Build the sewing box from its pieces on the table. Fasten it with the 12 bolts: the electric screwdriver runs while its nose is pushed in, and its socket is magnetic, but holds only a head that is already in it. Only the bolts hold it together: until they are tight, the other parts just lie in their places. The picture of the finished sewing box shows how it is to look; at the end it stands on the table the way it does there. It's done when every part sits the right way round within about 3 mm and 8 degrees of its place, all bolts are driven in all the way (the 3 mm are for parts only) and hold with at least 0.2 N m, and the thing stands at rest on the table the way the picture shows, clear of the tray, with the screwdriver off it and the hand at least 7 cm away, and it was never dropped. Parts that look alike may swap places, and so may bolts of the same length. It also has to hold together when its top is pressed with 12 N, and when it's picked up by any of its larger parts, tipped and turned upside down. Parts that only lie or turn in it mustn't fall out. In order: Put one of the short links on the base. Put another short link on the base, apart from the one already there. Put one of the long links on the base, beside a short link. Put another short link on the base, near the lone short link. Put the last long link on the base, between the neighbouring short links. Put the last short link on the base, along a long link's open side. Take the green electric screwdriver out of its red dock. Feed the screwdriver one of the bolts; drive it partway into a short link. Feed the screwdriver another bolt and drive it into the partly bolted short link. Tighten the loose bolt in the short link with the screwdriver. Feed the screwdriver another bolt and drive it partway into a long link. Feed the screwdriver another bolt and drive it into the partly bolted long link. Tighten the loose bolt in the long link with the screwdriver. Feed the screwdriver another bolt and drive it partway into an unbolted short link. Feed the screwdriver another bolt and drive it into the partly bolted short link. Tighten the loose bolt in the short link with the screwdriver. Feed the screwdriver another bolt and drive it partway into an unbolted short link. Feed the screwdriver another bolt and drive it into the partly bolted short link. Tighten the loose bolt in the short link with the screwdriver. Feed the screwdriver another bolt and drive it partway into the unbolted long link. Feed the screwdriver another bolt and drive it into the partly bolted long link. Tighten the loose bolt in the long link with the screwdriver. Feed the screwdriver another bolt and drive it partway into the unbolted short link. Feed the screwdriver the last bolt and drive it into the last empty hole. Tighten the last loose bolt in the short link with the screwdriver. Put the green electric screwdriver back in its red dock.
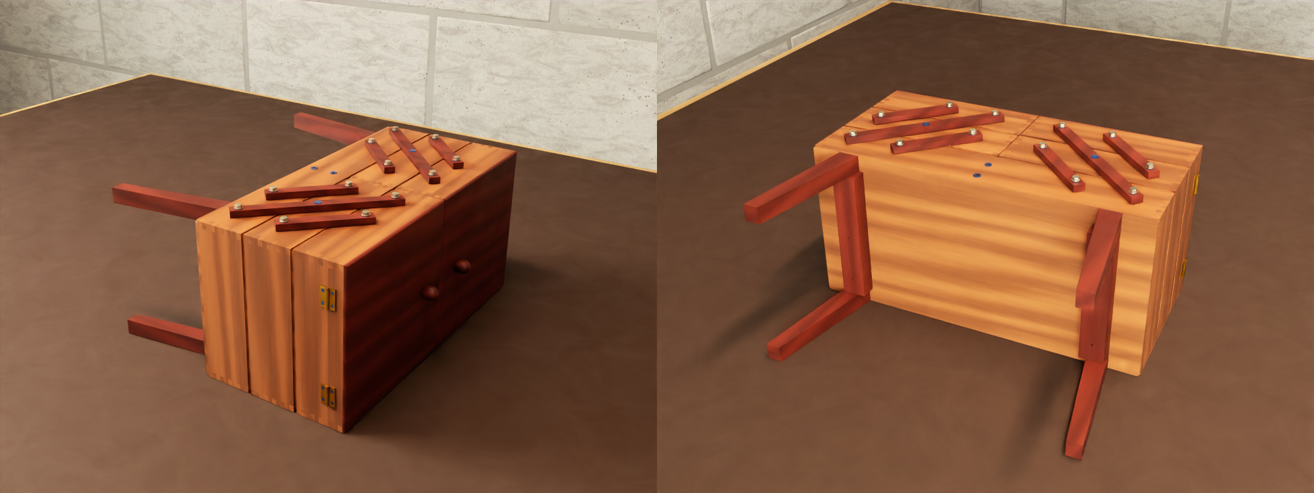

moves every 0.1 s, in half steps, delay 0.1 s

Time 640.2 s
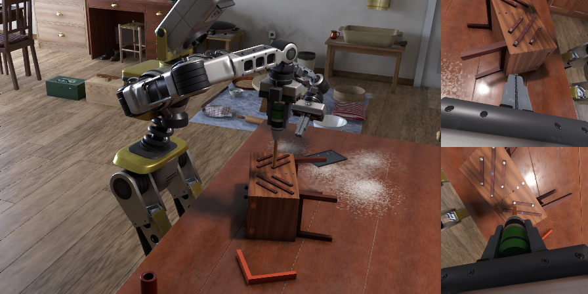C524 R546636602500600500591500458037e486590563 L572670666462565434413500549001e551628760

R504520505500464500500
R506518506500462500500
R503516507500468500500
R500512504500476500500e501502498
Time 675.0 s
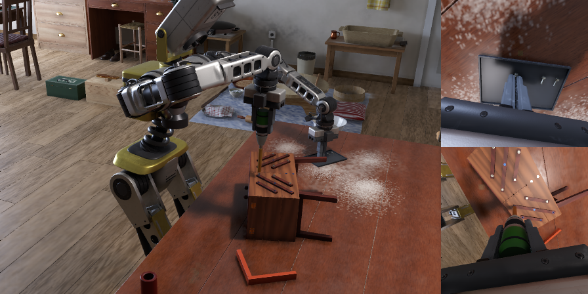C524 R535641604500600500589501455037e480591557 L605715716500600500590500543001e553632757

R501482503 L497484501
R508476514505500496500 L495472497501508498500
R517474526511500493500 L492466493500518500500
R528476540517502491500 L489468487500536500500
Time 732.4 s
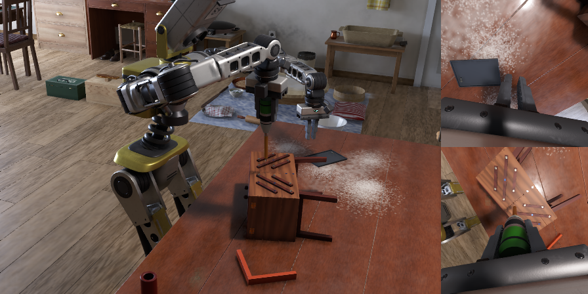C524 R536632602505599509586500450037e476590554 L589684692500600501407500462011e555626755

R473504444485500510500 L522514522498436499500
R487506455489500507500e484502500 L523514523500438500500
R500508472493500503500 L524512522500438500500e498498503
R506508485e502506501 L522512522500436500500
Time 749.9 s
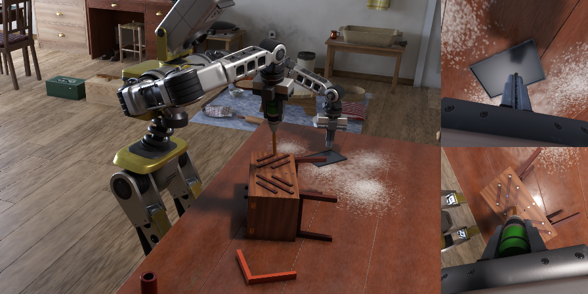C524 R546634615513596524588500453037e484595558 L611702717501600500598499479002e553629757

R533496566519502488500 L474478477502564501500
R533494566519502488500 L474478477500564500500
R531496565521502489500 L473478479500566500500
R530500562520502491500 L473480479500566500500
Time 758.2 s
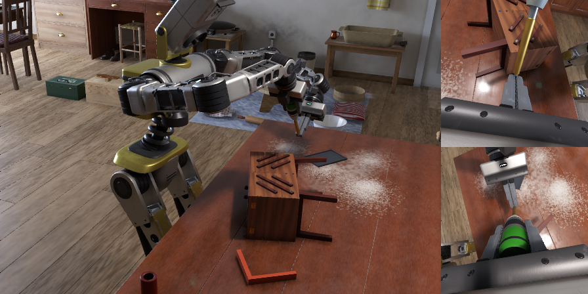C524 R563641649528582550587501450037e498603569 L573671666463567435413499550002e551628760

hold
hold
R502504501
R500500500
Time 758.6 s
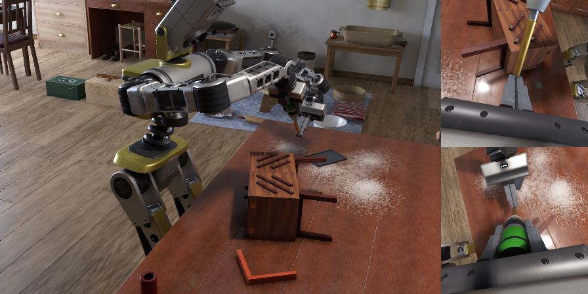C524 R563641649529581551587501450037e498603569 L573671666463567436413499549001e551628760

R499498497
R498498496
R499500497
hold
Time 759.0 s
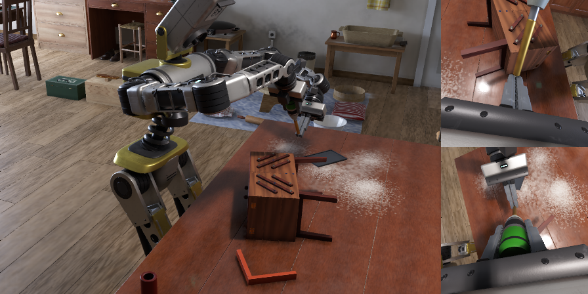C524 R563640648528581551587501450037e498603568 L573671666463566435413499549001e551628760

hold
hold
R500502500
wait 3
R500502500
R498500499
R500502500
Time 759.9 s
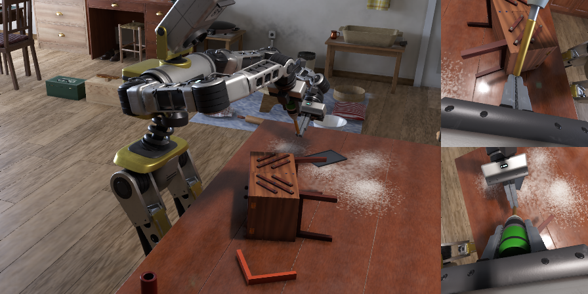C524 R563640648529581551587501450037e497602568 L573670666462566435413499550001e551628760

R502504504
R503508507
R502510508
hold
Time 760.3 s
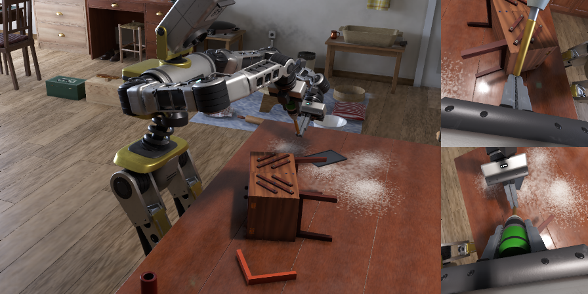C524 R563640649529581551587501450037e498603569 L573671666463566435413499550001e551628760

R501504503
R500500500
R498498499
R498498499
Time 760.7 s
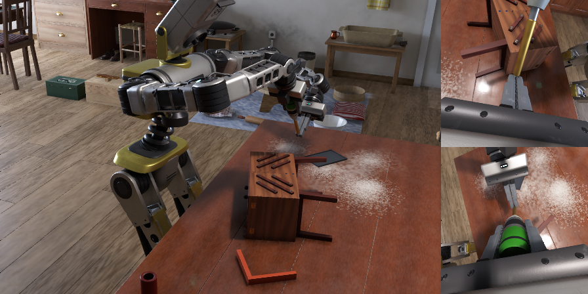C524 R563640649529581551587501450037e498602568 L573670666463566435413499550001e551628760

hold
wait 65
R500502500
hold
R498500499
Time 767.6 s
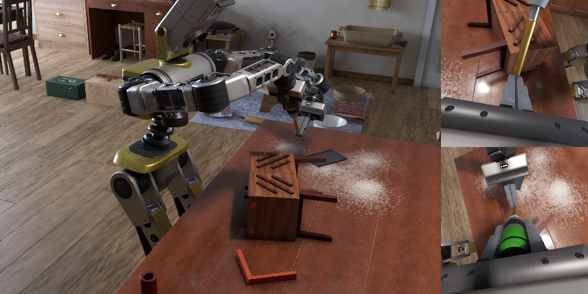C524 R563640648529581551587501450037e498602568 L573670666463566435413500550001e551628760

R497496498
R498494496
R497492493
R497490493
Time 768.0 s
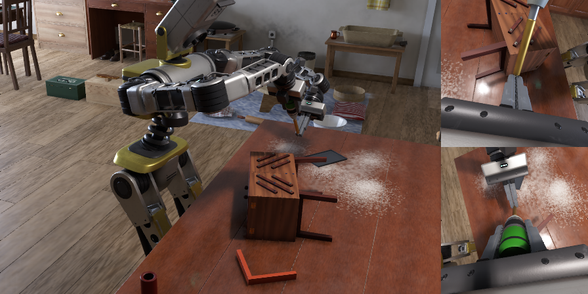C524 R562639648529581551587500450037e497602568 L572670665462566435413500550001e551628760

R498490496
R498494499
R498496499
hold
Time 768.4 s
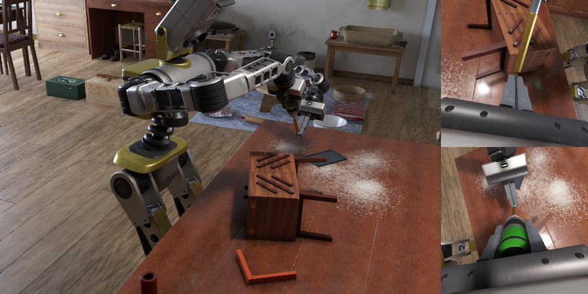C524 R562638647529581551587500450037e497602567 L573670666462566435413500550001e551628760

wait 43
L500502500
L500502500501500498500
L500500500504500498500
L499498502508500495500
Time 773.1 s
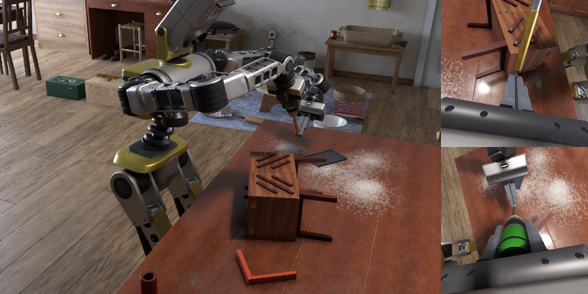C524 R562638647529581551587500450037e497601567 L573670666463567435413500550001e551628760

L499500502514500492500
L502500501518500490500
L502496501514500492500
L502496501509500493500
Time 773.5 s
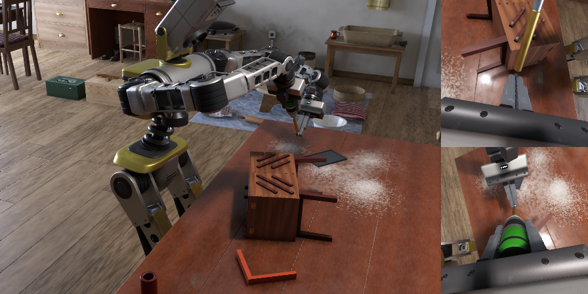C524 R562638647529581551587500450037e497601567 L573670666467575443413499550001e552627758

R500498500 L500498500
hold
hold
hold
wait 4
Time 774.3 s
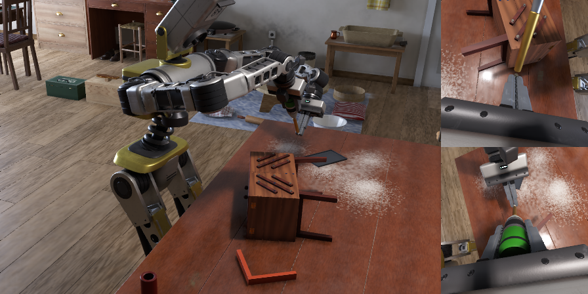C524 R562638647529581551587500450037e497602567 L573670666468577444413500550001e552627758

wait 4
R500500500
R502502504
R503504507
R504504509
R505506508
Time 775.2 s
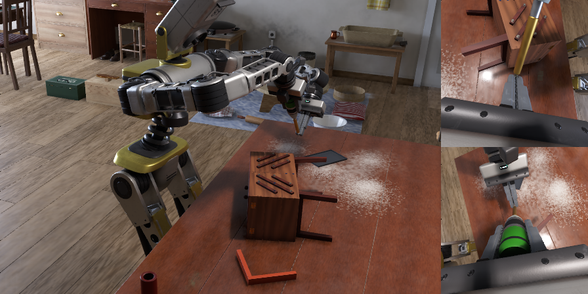C524 R563639648529581551587500450037e497602568 L573670666468577444413500550001e552627758

R503508507
R503508507
R502510508
R502510508 L498494496499500502500
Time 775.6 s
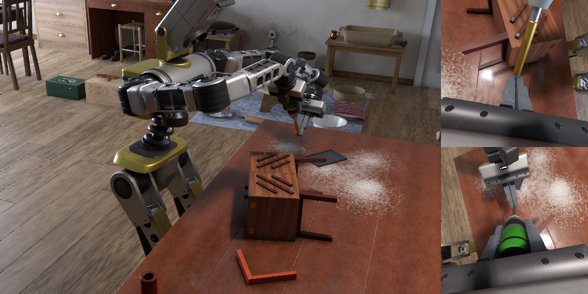C524 R563640649528582550587501450037e498602569 L573670666469577445413500550001e552627758

R502510508
R501508505
hold
R499504502
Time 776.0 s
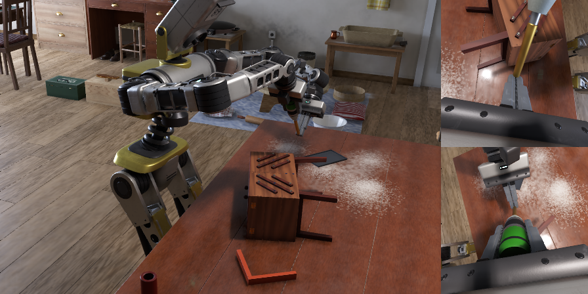C524 R563641650529582550587500450037e498603569 L573670667468578445413499549001e552627758

R498500499
R499496497
R498494496
R498496499
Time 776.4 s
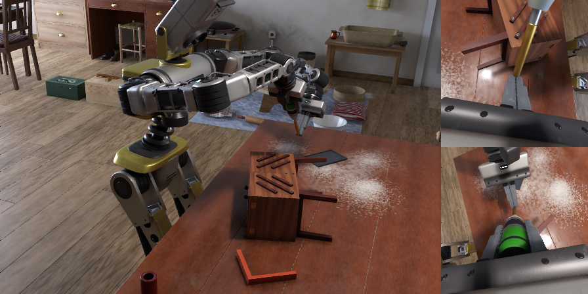C524 R563640649528581550587501450037e498602569 L573670666468577445413499550001e553627758

hold
hold
hold
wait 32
L498500499500500500514
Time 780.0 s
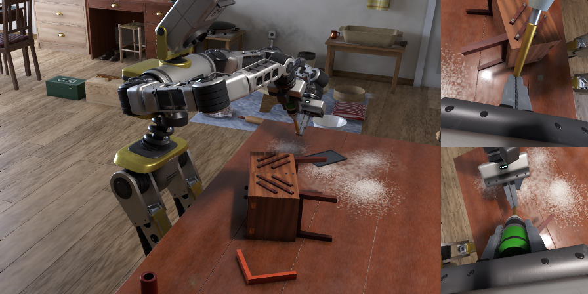C524 R563640649529582550587500450037e498602569 L573670666468577445413500550001e553627758

L498500499500500500510
hold
hold
hold
R499494497
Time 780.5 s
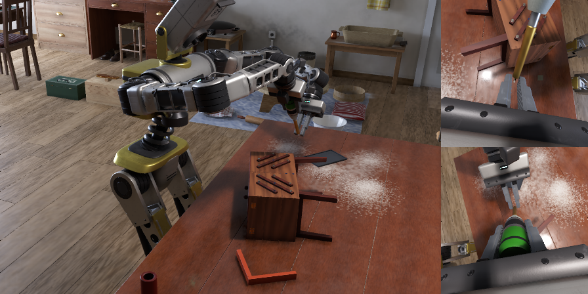C524 R563640649529581551587500450037e498602569 L573670666468577445413500550012e553627758

R496492495 L501500503
R494486490 L503494507
R491482480497500501500 L508486514
R485480466493500503500 L518476529507500497500
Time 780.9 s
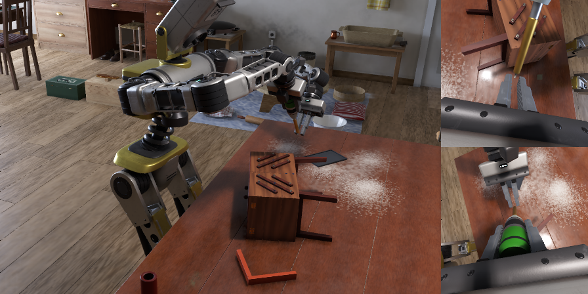C524 R562638647529582550587500450037e496601567 L573668667468577445413500550011e552626759

R480482451491500507500 L528470547515500490500
R480484437489500507500 L538466569529500482500
R477486428485500510500 L547466586539500477500
R477488426483500509500 L551468593543500474500
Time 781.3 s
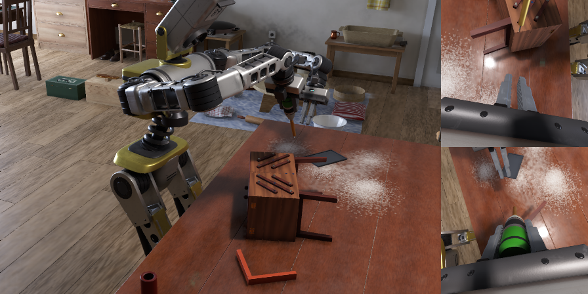C524 R558635634524587542587501450037e491599563 L581661681478589461413500550011e551623760

R478488427483500509500 L553470594545500475500
R478488427482500510500 L554468593545500475500e505480496
R480490428482500510500 L550470584542500476500
R481494430482500510500 L537476564532500482500
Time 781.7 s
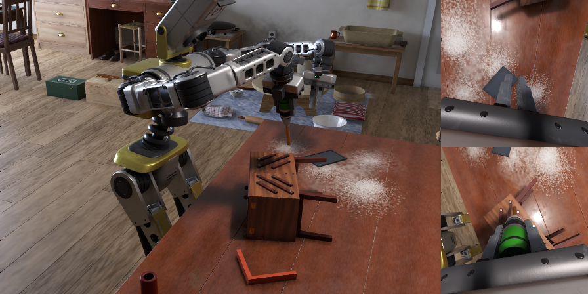C524 R553632618517594531587500450037e486595559 L592655701494599491413500550011e551619760

R479500429482500510500 L523484539521500489500
R478498431483500509500 L510492518510500494500
R477496428483500509500 L501498505
R477496426484500511500
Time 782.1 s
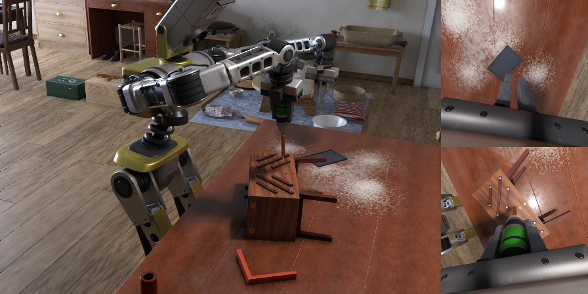C524 R548632603511598518587500450037e482594556 L595652706500600500413500550011e552619759

R478496424484500511500e477494496
R478496427483500509500 Le500498500
R480494432483500509500e481494496
R483498439486500508500 L500498500e499492502
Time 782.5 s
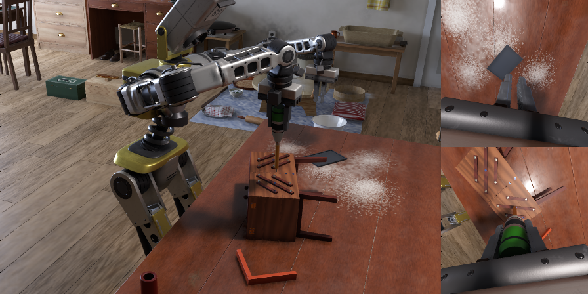C524 R544631587504600506587500450037e477591555 L595652706500600500413500549011e552619759

R491510448489500507500e495508497
R502510466492500505500 Le499492502
R505516484e505510503
R508508495498500499500 Le499492502
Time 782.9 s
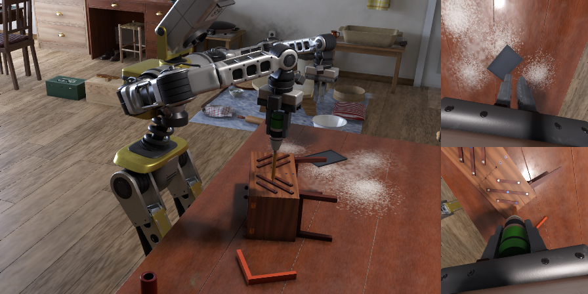C524 R544634579500600500587501450037e477592554 L595652706500600500413500550011e552619759

R504508498e502508501
Le499492502
Re501506503
Le499492502
